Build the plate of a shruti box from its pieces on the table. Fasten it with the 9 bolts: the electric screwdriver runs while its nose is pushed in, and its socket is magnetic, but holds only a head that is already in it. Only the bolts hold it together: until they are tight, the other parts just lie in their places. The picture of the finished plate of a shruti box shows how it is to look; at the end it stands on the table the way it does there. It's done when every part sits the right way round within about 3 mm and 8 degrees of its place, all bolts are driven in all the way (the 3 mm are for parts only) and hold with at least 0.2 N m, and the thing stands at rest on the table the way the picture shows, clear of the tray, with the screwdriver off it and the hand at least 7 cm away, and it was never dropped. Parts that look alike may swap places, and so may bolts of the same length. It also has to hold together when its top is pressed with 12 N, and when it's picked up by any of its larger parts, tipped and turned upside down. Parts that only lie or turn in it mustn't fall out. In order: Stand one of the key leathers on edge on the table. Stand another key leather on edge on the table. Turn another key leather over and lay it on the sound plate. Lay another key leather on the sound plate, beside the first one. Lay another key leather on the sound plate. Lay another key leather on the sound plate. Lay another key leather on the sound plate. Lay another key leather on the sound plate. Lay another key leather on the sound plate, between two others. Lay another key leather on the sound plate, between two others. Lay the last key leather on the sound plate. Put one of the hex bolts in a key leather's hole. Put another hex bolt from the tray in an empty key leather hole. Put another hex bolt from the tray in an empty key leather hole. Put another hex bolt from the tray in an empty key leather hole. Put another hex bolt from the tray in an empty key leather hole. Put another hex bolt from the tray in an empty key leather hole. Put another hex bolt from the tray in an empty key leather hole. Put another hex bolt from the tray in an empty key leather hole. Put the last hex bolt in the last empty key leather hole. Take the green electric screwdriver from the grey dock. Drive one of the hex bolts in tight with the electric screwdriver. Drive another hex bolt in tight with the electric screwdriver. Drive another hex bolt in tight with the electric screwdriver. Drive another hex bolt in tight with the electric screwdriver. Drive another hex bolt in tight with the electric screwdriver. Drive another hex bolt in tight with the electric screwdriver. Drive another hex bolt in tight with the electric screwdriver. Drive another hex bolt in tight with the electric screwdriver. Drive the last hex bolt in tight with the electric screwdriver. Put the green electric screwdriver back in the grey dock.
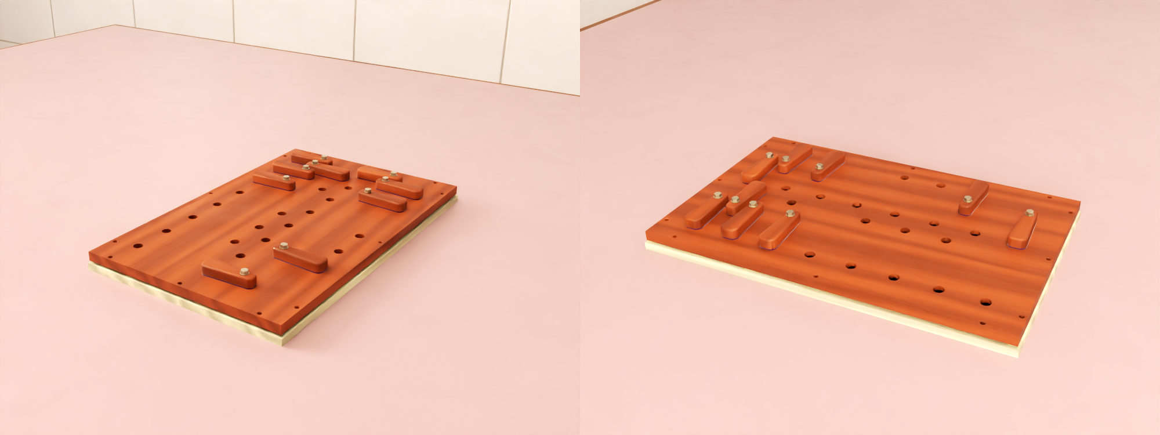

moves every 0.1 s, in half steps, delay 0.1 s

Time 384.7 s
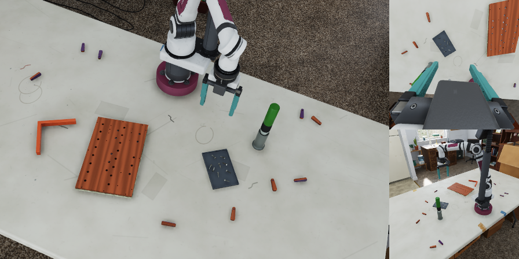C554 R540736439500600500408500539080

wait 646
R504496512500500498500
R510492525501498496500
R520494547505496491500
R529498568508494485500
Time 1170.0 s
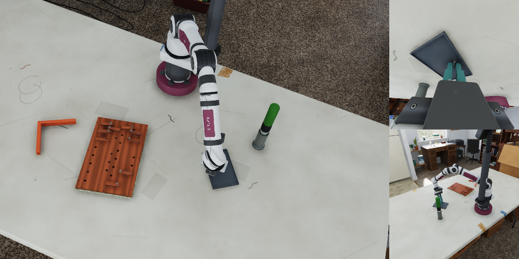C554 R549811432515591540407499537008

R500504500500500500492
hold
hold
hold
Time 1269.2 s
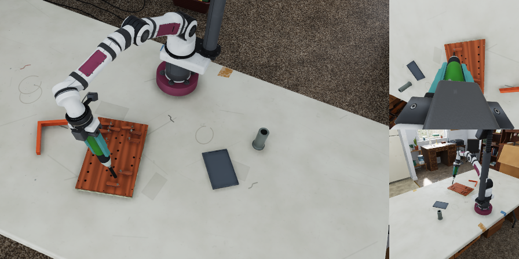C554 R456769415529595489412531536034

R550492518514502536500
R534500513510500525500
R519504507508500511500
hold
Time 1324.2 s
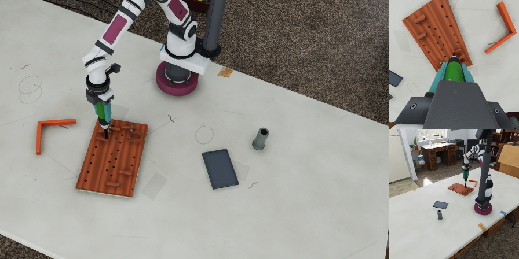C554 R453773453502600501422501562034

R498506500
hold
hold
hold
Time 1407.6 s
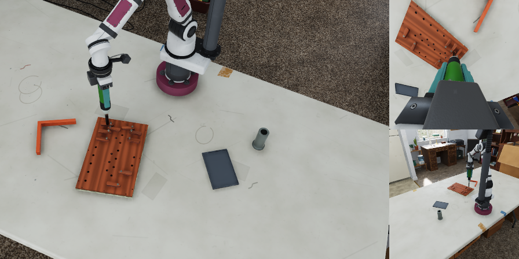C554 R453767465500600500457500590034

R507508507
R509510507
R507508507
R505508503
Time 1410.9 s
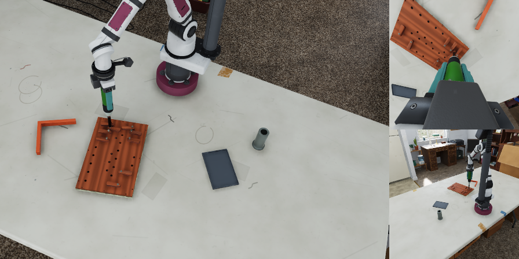C554 R455772467500600500457500590034

hold
hold
hold
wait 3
R500496498
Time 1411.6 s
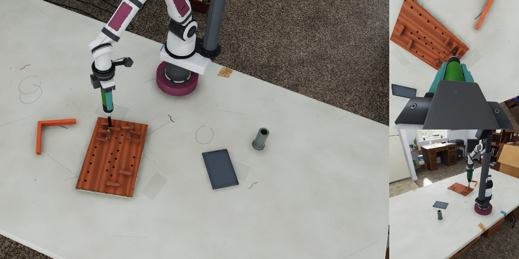C554 R455772467500600500457500590034

R498494498
R498494498
R498496498
R498500498
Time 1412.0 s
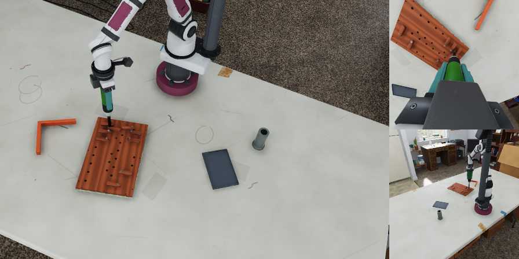C554 R454772467500600500457500590034

R500500498
hold
R500498500
hold
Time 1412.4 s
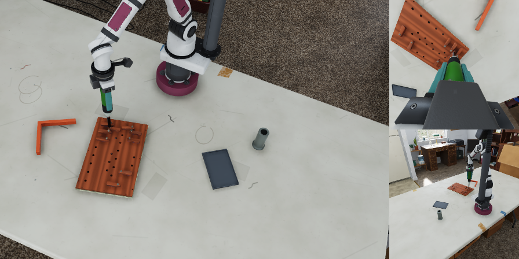C554 R454772466500600500457500590034

R498500500
hold
R500500498
R502500498
hold
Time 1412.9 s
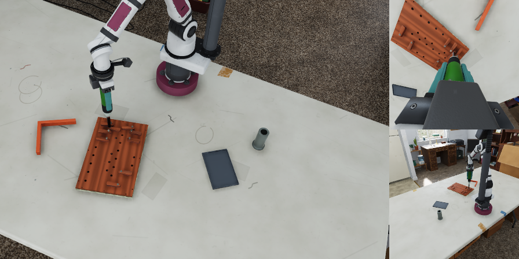C554 R454772466501600500457500590034

R502500500
R502500502
R501502504
R499502504
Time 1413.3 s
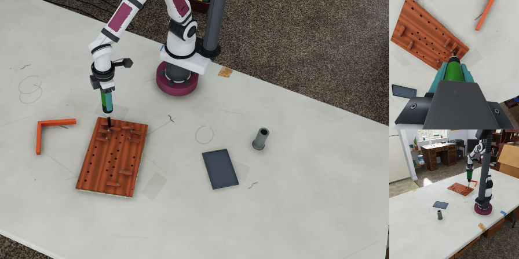C554 R454772466500600501457499590034

R496502503
R496502499
R497502496
hold
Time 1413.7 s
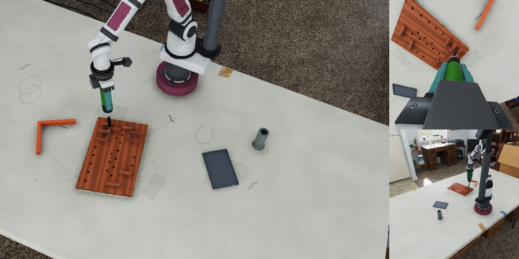C554 R454772466501600500457501590034

hold
R500504500
hold
R500504500
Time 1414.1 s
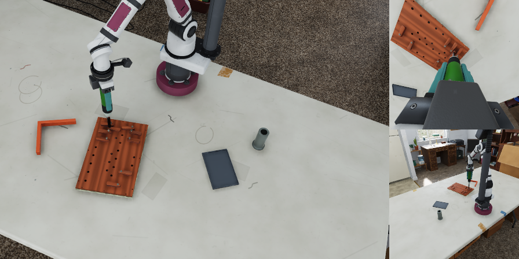C554 R454772466501600500457500590034

R500504500
R500506500
hold
R500506500
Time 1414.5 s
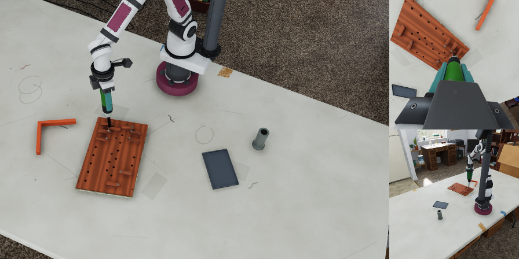C554 R454773466501600500457500590034

hold
hold
R500504500
hold
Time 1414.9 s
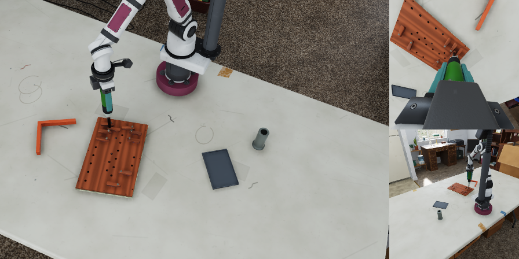C554 R454773466500600500457500590034

R500506500
hold
hold
hold
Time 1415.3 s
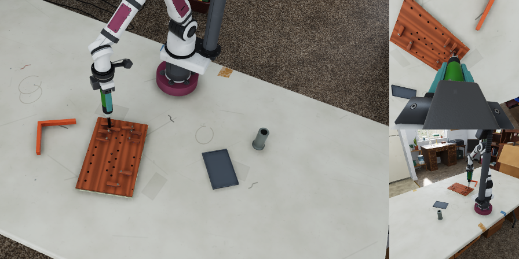C554 R454774466500600500457500590034

hold
hold
hold
hold
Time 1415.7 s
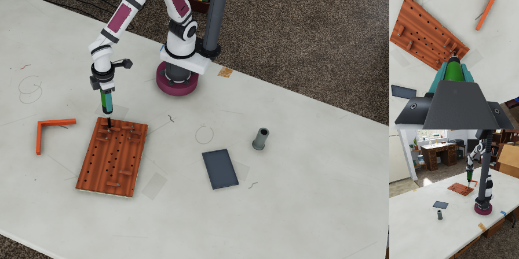C554 R454774466500600500457500590034

hold
hold
hold
hold
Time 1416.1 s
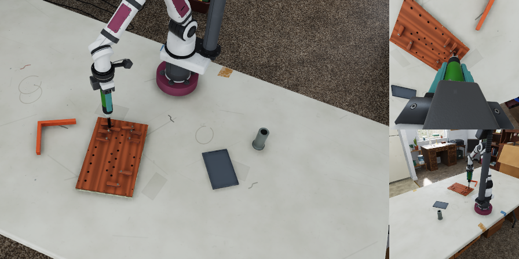C554 R454774466500600500457500590034

hold
hold
hold
hold
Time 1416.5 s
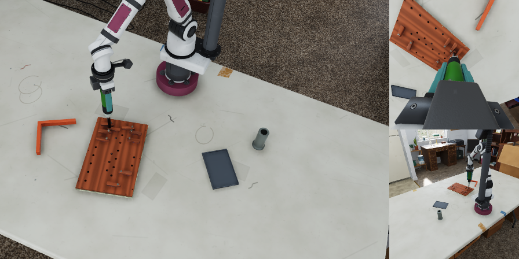C554 R454774466500600500457500590034

hold
hold
hold
hold
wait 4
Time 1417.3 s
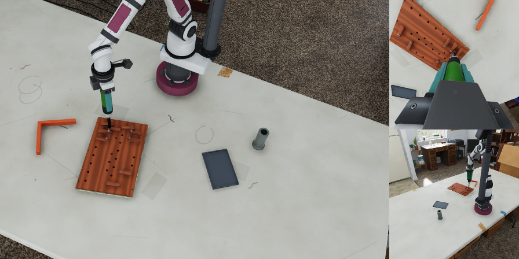C554 R454774466500600500457500590034

hold
hold
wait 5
R500504500
hold
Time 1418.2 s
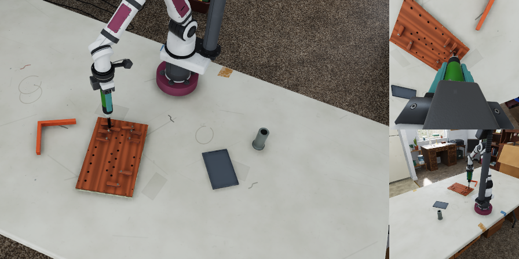C554 R454774466500600500457500590034

hold
R500504500
R500506500
hold
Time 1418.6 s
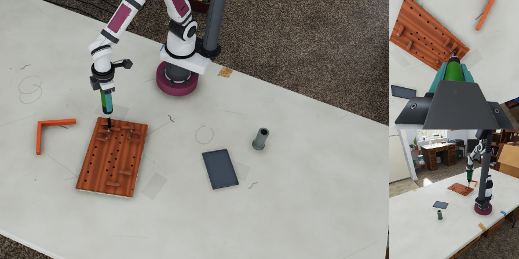C554 R454774466500600500457500590034

hold
hold
hold
hold
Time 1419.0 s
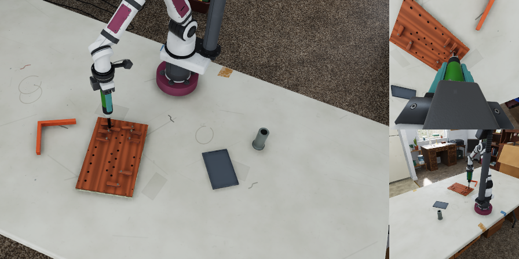C554 R454774466500600500457500590034

hold
R500506500
hold
hold
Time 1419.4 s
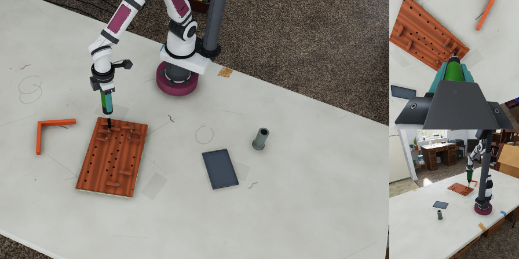C554 R454774466500600500457500590034

hold
hold
hold
hold
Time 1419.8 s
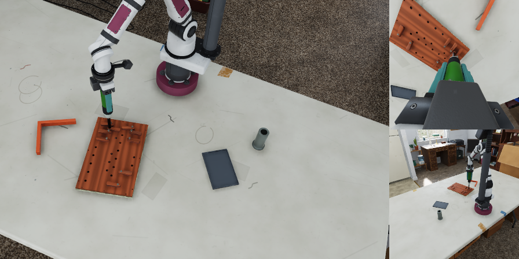C554 R454774466500600500457500590034

R500506500
hold
hold
hold
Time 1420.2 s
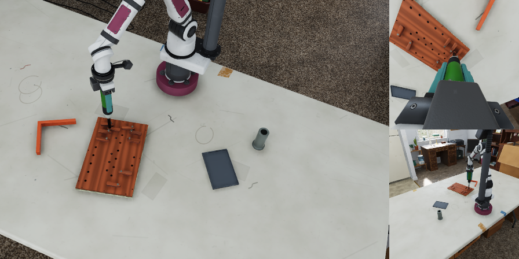C554 R454775466500600500457500590034

hold
hold
R500506500
hold
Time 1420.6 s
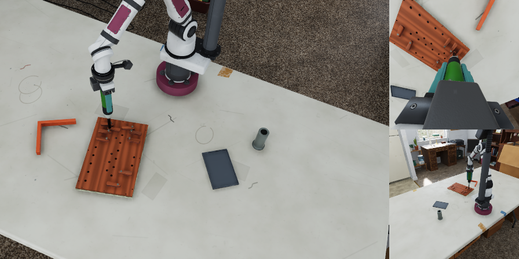C554 R454775466500600500457500590034

hold
hold
hold
hold
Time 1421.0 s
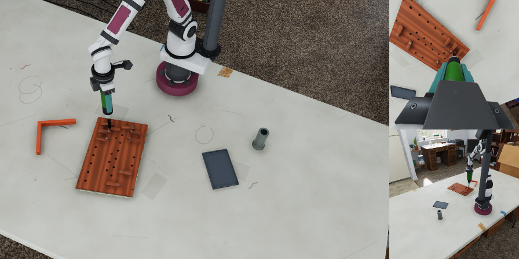C554 R454775466500600500457500590034

hold
hold
hold
hold
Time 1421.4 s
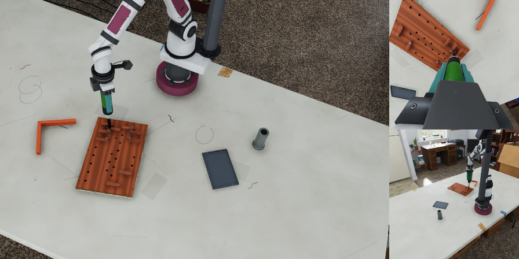C554 R454775466500600500457500590034

hold
hold
hold
R500504500
